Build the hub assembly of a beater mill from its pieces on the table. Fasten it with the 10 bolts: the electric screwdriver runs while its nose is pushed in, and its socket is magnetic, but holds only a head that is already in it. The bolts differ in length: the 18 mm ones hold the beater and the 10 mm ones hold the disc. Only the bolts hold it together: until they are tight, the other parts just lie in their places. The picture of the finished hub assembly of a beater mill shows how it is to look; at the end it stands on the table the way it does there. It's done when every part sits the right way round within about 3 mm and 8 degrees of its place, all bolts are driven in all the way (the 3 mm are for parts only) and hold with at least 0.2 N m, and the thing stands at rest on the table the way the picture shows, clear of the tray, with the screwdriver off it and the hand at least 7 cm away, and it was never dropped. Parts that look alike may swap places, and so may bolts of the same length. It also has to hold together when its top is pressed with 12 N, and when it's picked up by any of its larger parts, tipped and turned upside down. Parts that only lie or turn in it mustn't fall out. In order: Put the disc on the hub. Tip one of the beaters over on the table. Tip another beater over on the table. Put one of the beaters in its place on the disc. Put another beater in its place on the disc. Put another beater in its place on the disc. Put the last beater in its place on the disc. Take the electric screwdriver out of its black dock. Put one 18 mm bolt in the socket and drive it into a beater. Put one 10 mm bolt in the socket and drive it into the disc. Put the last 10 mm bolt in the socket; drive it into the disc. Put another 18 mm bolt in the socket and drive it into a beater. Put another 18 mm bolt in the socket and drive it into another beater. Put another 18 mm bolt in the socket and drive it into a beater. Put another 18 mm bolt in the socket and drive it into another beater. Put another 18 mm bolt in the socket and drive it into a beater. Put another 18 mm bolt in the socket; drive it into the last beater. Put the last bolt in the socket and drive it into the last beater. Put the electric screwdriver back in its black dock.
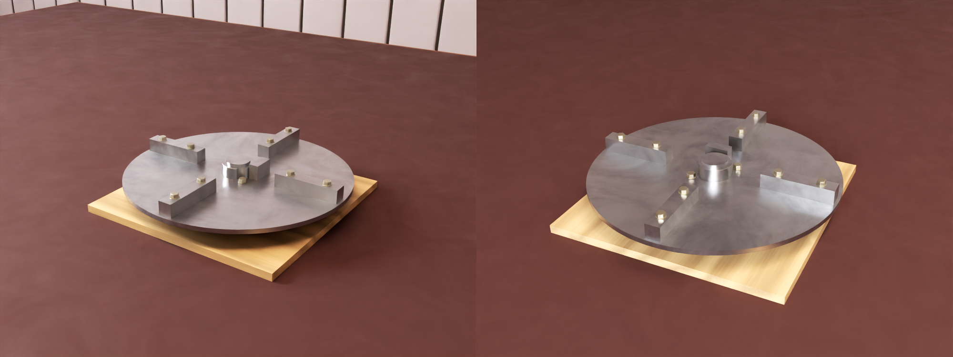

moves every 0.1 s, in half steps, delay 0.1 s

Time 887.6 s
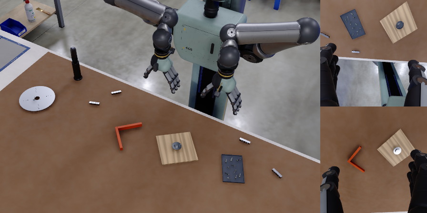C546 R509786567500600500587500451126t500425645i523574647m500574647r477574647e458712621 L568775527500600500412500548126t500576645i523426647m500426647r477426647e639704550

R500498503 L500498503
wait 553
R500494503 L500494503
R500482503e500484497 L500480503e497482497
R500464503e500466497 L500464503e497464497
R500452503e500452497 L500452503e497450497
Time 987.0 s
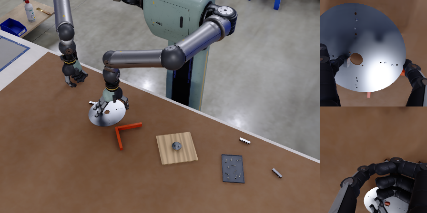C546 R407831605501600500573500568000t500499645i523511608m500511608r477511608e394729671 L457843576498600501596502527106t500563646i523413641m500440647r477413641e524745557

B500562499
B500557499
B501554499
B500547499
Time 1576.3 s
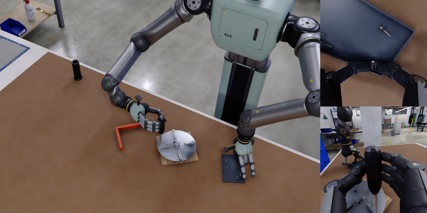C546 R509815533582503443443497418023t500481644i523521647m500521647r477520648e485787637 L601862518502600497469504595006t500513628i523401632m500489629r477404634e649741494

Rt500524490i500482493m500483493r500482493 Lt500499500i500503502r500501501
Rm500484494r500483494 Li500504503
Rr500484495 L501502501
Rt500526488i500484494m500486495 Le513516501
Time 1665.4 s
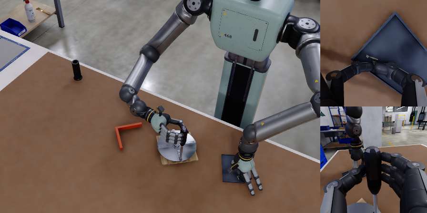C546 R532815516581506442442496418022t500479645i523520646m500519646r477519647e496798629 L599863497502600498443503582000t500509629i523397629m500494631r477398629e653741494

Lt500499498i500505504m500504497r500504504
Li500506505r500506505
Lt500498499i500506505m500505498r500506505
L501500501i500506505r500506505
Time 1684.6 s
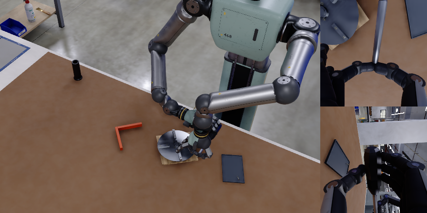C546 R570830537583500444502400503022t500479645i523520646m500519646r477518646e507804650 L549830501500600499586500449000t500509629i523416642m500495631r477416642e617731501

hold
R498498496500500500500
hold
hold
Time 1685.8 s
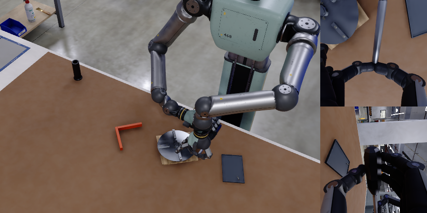C546 R570830537583500445502400503022t500479645i523520646m500519646r477518646e507804649 L549831500500600499586500449000t500509629i523414641m500495631r477414641e619741501

L500498500i500495497r500496497
L497498494r500496498
L493498490i500497498r500497498
L491498486r500497498
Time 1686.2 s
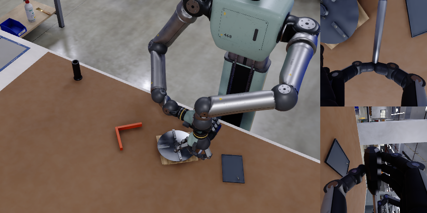C546 R570830536583500444502400503022t500479645i523520646m500519646r477518646e507804649 L549831500500600500586499449000t500509629i523409638m500495630r477409638e618741502

L490498482i500498498m500501499
L490496482i500498499r500498499
L493496487i500498499
L496498493
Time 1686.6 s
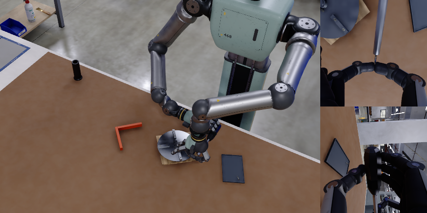C546 R570830536583500444502400503022t500479645i523520646m500519646r477518646e507804649 L546830495500600500586499449000t500509628i523406636m500496630r477406636e615740503

Lt500499500m500501500
hold
Li500500499
hold
Li500500499e499526504
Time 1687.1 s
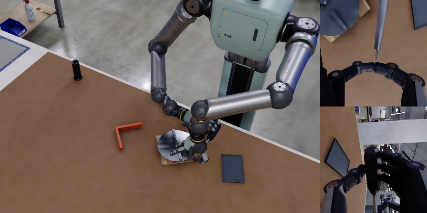C546 R570830536583500444502400503022t500479645i523520646m500519646r477518646e507804649 L545831495500600500586499449000t500508628i523406636m500496630r477405636e614740503

hold
Li500499500m500501499
hold
hold
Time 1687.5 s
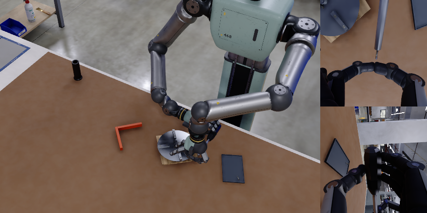C546 R570830536583500444502400502022t500479645i523520646m500519646r477518646e507804649 L545831495500600500586500449000t500508628i523405635m500496630r477406636e615743503

hold
hold
hold
hold
hold
hold
hold
Rm500487496
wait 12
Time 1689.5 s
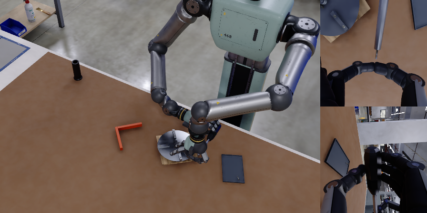C546 R570830536583500444502400503022t500479645i523520646m500519646r477518646e507804649 L545831495500600500586499449000t500508628i523405635m500496630r477406636e615743503

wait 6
Rt500528487
hold
L503498500r500500499
R502492504504500498500 L507492496t500501500i500499499m500499500r500498498
R500484508508500494500 L512482490t500504500i500496497m500495500r500495496e506482494
R496472516518500487500 L524474478t500507501i500493494m500491501r500492494e515466487
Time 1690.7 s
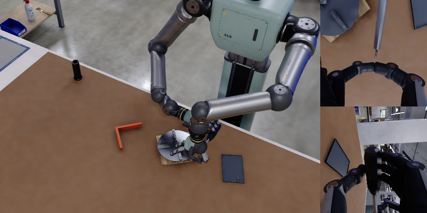C546 R570830537583500444501400501022t500479645i523520646m500519646r477518646e507804650 L545830494500600500586499449000t500509628i523405635m500496630r477406636e615743503

R493458521528502480500 L536470465m500491501r500493495e525454482
R488450524538502475500 L553474456e539448479
R484446526542502471500e497492533 L565480452i500498498m500497500e549446478
R479446519545502468500 L577490452500504500500t500501500e557454477
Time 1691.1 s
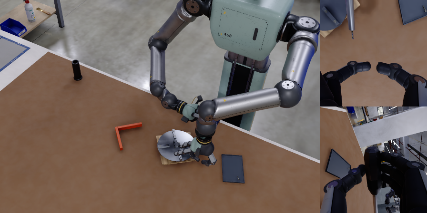C546 R567820541582501443485404477022t500479645i523520646m500519646r477518646e506800657 L554824486500600499586499449011t500515629i523398630m500487631r477398630e624730498

R476448513545502468500e493504519 L578498459500508500500r500499499
R469448504543502469500 L567502470501522501500e556484485
R465460502545500468500 L559516490501540499500
R459460497545500468500 L542510502500558500500
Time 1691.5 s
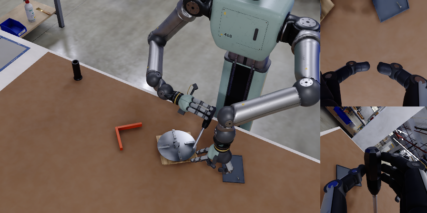C546 R562811543582502442466420450022t500479645i523520646m500519646r477518646e505800661 L569825479500600500582500442012t500515629i523398629m500486631r477399630e635728495

R456468494546502466500 L539518515500572500500
R454474490545502468500 L533516518501576501500
R450478486545502468500 L533518520501578501500
R452488484543502469500 L532520519501578501500e516490498
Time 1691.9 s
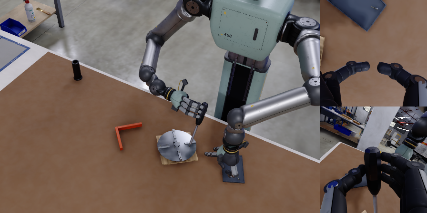C546 R551804541581502442449457426022t500479645i523520646m500519646r477518646e502798658 L577829481500600500537500407012t500515629i523398629m500486631r477399630e644725494

R456500485540502472500e487504473 L532520519500578500500
R466508489533500477500 L532518519500578500500e511490500
R474512492526500481500e488514480 L532518522501578499500
R483504495515502490500 L527510521503580500500
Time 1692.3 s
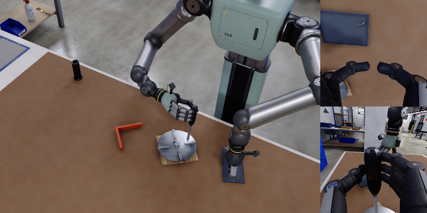C546 R542805538582503442443489419022t500479645i523520646m500519646r477518647e500798653 L584833485500600501480501402012t500515629i523398629m500486631r477399630e647723494

R494508500508500497500 L533518523501580499500
R500502500503500500500 L532516519500580500500e504486501
L530518518500578500500
L527518518501576499500e513512498
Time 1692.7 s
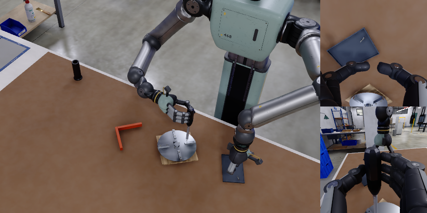C546 R540806537581504442442496418022t500479645i523520646m500519646r477519647e499799653 L589837489502600501433502425012t500515629i523398629m500486631r477399630e649721494

L529520519501572499500
L526528516501558499500e517532497
L517536511500540500500e514544497
L512548508500524500500e507552498
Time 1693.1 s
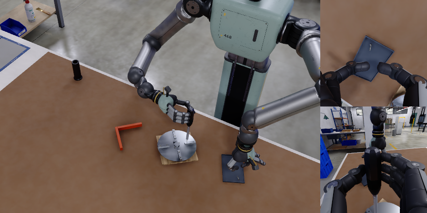C546 R540806537581504442442496419022t500479645i523520646m500519646r477519647e499799653 L595841492503600501405503469012t500515629i523398629m500486631r477399630e652725493

Re501496496 L506554506
L503548503500502500500e493540502
L501542501
L504536504
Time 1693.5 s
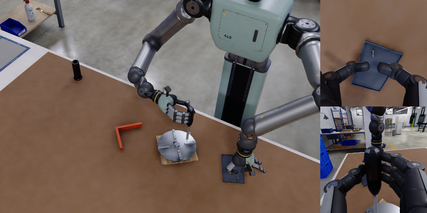C546 R540806537581504442442496419022t500479645i523520646m500519646r477519647e499799653 L596853493503600501402504479012t500515629i523398629m500486631r477399630e652736494

L500520503
R501498501 L500508500
L501502501
hold
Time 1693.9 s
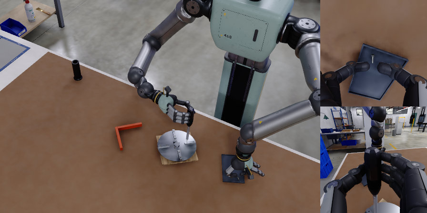C546 R540806537581504442442496419022t500479645i523520646m500519646r477519647e499799653 L596858493503600501402503479012t500515629i523398629m500486631r477399630e651738494

hold
hold
hold
hold
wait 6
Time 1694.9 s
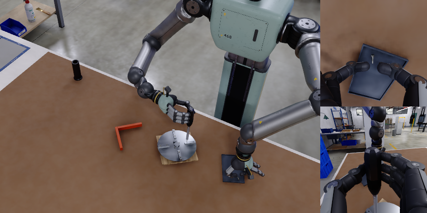C546 R540806537581504442442496419022t500479645i523520646m500519646r477519647e499799653 L596858494503600501402503479012t500515629i523398629m500486631r477399630e651738494

hold
hold
hold
hold
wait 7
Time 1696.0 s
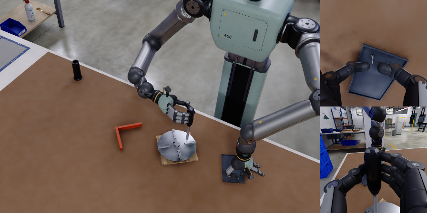C546 R540806537581504442442496419022t500479645i523520646m500519646r477519647e499799653 L596858494503600501402503479012t500515629i523398629m500486631r477399630e651738494

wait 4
R503500503
R504504507
R506506508
R503506506
R503508503
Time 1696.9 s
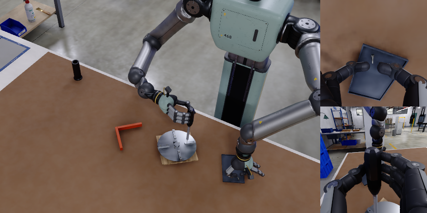C546 R540808538581504442442496419022t500479645i523520646m500519646r477519647e500799654 L596858494503600501402503479012t500515629i523398629m500486631r477399630e651738494

R501508501
R501508501
R501506501
R503506503
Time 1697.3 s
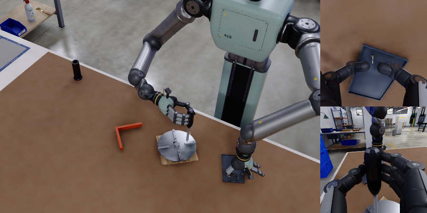C546 R540810538581504442442496419022t500479645i523520646m500519646r477519647e500799653 L596858494503600501402503479012t500515629i523398629m500486631r477399630e651738494

R501508501
R501508501
R501506501
R501506501
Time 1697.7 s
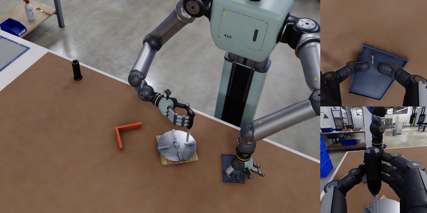C546 R540812538581504442442496419022t500479645i523520646m500519646r477519647e500799653 L596858494503600501402503479012t500515629i523398629m500486631r477399630e651738494

R501508501
R503510503
hold
hold
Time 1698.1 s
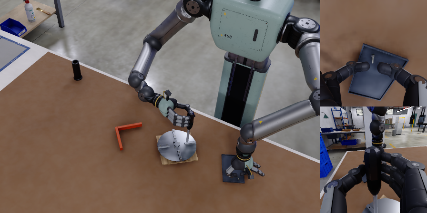C546 R541813538581503442442495419022t500479645i523520646m500519646r477518647e500800653 L596858494503600501402503479012t500515629i523398629m500486631r477399630e651738494

hold
R501506501
hold
R500506503
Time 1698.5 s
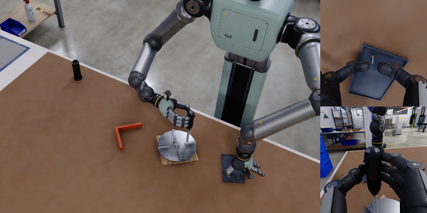C546 R541813538581503442442496419022t500479645i523520646m500519646r477518647e500800653 L596858494503600501402503479012t500515629i523398629m500486631r477399630e651738494

R500506503
hold
R503506503
hold
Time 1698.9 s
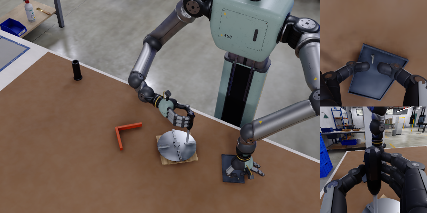C546 R540813538581503442442496419022t500479645i523520646m500519646r477518647e500800653 L596858494503600501402503479012t500515629i523398629m500486631r477399630e651738494

R501508501
R500506503
hold
R502506504
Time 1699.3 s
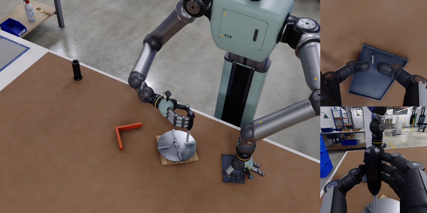C546 R540814538581503442442496419022t500479645i523520646m500519646r477518647e500800653 L596858494503600501402503479012t500515629i523398629m500486631r477399630e651738494

hold
hold
R501506501
hold
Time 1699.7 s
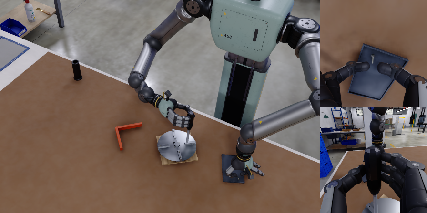C546 R540814538581503442442496419022t500479645i523520646m500519646r477519647e500800653 L596858494503600501402503479012t500515629i523398629m500486631r477399630e651738494

hold
hold
Rm500486495
R500506503
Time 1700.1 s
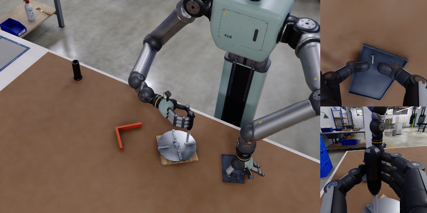C546 R540814538581503442442496419022t500479645i523520646m500519646r477518647e500800653 L596858494503600501402503479012t500515629i523398629m500486631r477399630e651738494

hold
hold
R503506503
hold
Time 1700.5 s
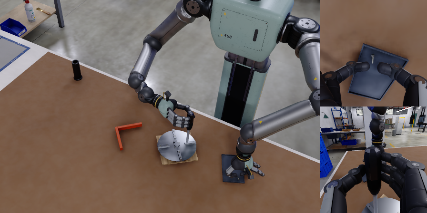C546 R540814538581503442442496419022t500479645i523520646m500519646r477518647e500800653 L596858494503600501402503479012t500515629i523398629m500486631r477399630e651738494

hold
R500508503
hold
hold
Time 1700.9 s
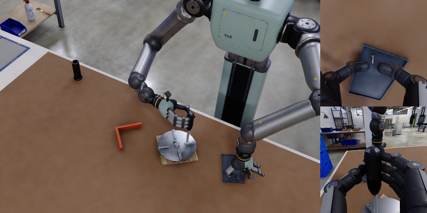C546 R540814538581503442442496419022t500479645i523520646m500519646r477518647e500800653 L596858494503600501402503479012t500515629i523398629m500486631r477399630e651738494

hold
hold
hold
L501502501t500497500m500503500
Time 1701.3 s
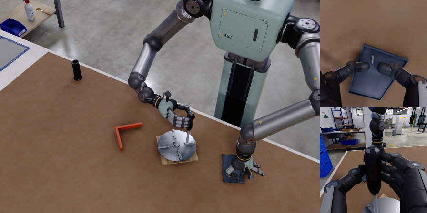C546 R540814538581503442442496419022t500479645i523520646m500519646r477518647e500800653 L596858494503600501402503479012t500515629i523398629m500486631r477399630e651738494

L501504501500498500500t500498499i500501501m500502499r500499499
R503508503 L504508501500494500500i500503503m500502499r500501501
L504514501500492500500t500499499m500502499r500502501
R500506503 L504518501500492500500i500505504r500502501
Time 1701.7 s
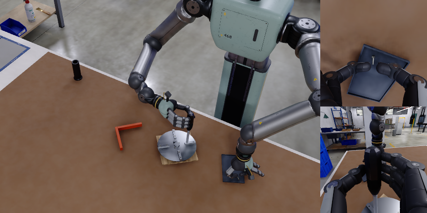C546 R541815538581503442442496419022t500479645i523520646m500519646r477519647e500800653 L596859494503600501403503476008t500513628i523399630m500488630r477400631e651739494

R500506503 L503514500i500505504m500501500r500501501
L501510501r500503503
L501508501t500499500
L501504501r500502501
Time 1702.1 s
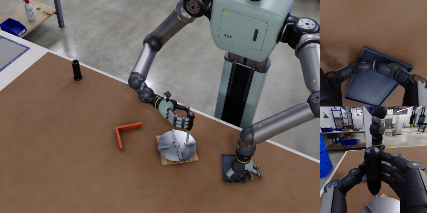C546 R540815538581503442442496419022t500479645i523520646m500519646r477519647e500800653 L597863494503600501404503474006t500513628i523404634m500489630r477403634e651742494

Li500501501m500501500r500499499
R501508501
Rt500524489i500482493m500483493r500483493
Rr500483494 Lt500499500
